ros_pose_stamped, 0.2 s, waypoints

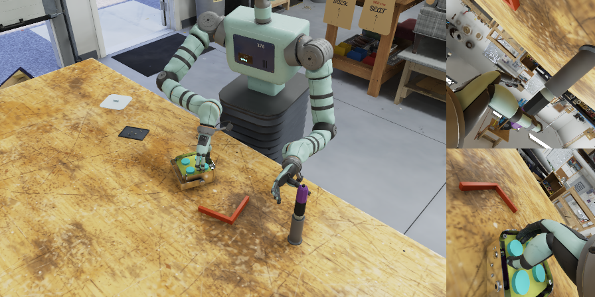R 514 44 63, 3 1 -100, 97 23 3, 38, tips 13 14 104, 20 65 105, 5 64 105. L 566 423 153, 60 80 0, -80 60 0, 81, tips 12 10 103, 20 -89 104, 6 -90 106. Base. Camera 1424 748 1026, -65 -45 -61, -56 83 0
right_pose: {position: {x: 0.5139, y: 0.0444, z: 0.0627}, orientation: {x: 0.619, y: 0.785, z: 0.013, w: 0.006}}
right_gripper: {position: 0.0384}
right_thumb: {thumb_x: 0.0129, thumb_y: 0.0136, thumb_z: 0.1041}
right_index: {index_x: 0.0200, index_y: 0.0646, index_z: 0.1052}
right_middle: {middle_x: 0.0053, middle_y: 0.0645, middle_z: 0.1048}
left_pose: {position: {x: 0.5657, y: 0.4233, z: 0.1529}, orientation: {x: -0.319, y: 0.633, z: 0.316, w: 0.631}}
left_gripper: {position: 0.0806}
left_thumb: {thumb_x: 0.0125, thumb_y: 0.0102, thumb_z: 0.1030}
left_index: {index_x: 0.0202, index_y: -0.0890, index_z: 0.1043}
left_middle: {middle_x: 0.0059, middle_y: -0.0897, middle_z: 0.1057}
base: {forward: 0.0000, left: 0.0000, turn_left: 0.000}

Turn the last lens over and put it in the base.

right_pose: {position: {x: 0.5138, y: 0.0433, z: 0.0631}, orientation: {x: 0.619, y: 0.785, z: 0.013, w: 0.006}}
right_gripper: {position: 0.0383}
right_thumb: {thumb_x: 0.0131, thumb_y: 0.0139, thumb_z: 0.1041}
right_index: {index_x: 0.0200, index_y: 0.0648, index_z: 0.1052}
right_middle: {middle_x: 0.0053, middle_y: 0.0646, middle_z: 0.1047}
left_pose: {position: {x: 0.5656, y: 0.4233, z: 0.1529}, orientation: {x: -0.318, y: 0.632, z: 0.316, w: 0.632}}
left_thumb: {thumb_x: 0.0125, thumb_y: 0.0098, thumb_z: 0.1039}
left_index: {index_x: 0.0201, index_y: -0.0892, index_z: 0.1045}
left_middle: {middle_x: 0.0058, middle_y: -0.0891, middle_z: 0.1056}
base: {forward: 0.0000, left: 0.0002, turn_left: 0.000}
